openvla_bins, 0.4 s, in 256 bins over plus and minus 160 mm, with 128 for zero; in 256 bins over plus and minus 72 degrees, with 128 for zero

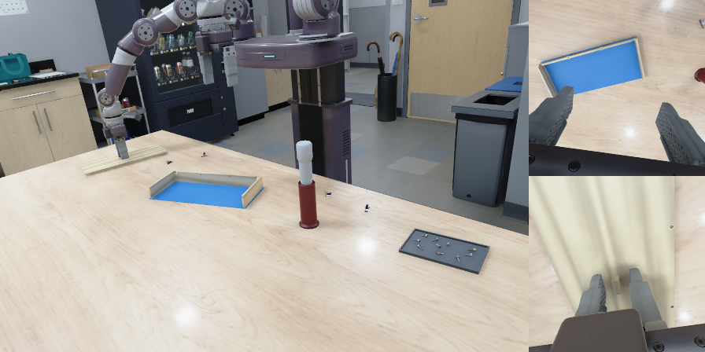R -542 -82 1532, 11 92 38, -54 -27 80, 30. L -116 -251 1044, 10 92 39, 67 22 -71, 94. Base. Camera 487, -10 -92 -39

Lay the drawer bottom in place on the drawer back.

128 128 128 128 128 129 0 128 128 128 128 128 128 255 128 128 128
